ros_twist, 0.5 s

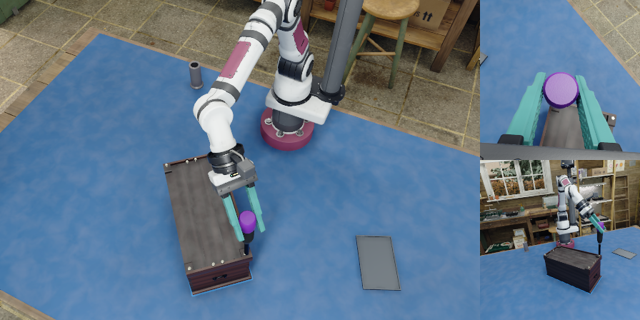R 506 89 310, 40 49 -78, 77 -64 -1, 35. Camera 835 221 1068, -51 -24 -82, -42 91 0

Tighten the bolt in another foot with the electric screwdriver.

twist: {linear: {x: 0.000, y: 0.000, z: 0.000}, angular: {x: 0.00, y: 0.00, z: 0.00}}
gripper: {position: 0.025}
